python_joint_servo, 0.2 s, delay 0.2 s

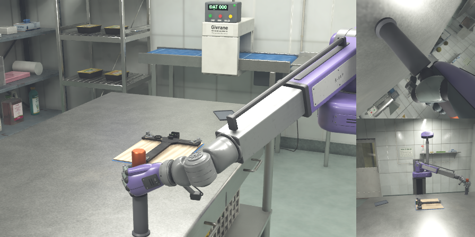R joints -63 73 242 -80 -63 -1, 574 572 137, 78 -63 -9, 57 75 -34, 0, tips 36 65 102, 19 31 73, 5 28 74, -8 25 70, -20 27 70. Torso joints 684. Base. Camera -5 1638 652, 36 -89 -28, -93 -38 -1
arm.servo_j([-1.107, 1.266, 0.242, -1.402, -1.097, -0.023])
arm.gripper.move(0.000)
arm.move_thumb(0.036, 0.065, 0.102)
arm.move_index(0.019, 0.031, 0.073)
arm.move_middle(0.005, 0.028, 0.074)
arm.move_ring(-0.008, 0.025, 0.070)
arm.move_little(-0.020, 0.027, 0.070)
torso.move(0.684)
base.move(0.000, 0.000, 0.000)

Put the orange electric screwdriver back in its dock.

arm.servo_j([-1.107, 1.253, 0.246, -1.403, -1.093, -0.008])
arm.move_thumb(0.033, 0.068, 0.100)
arm.move_index(0.020, 0.031, 0.071)
arm.move_middle(0.006, 0.028, 0.073)
arm.move_ring(-0.009, 0.028, 0.053)
arm.move_little(-0.017, 0.028, 0.050)
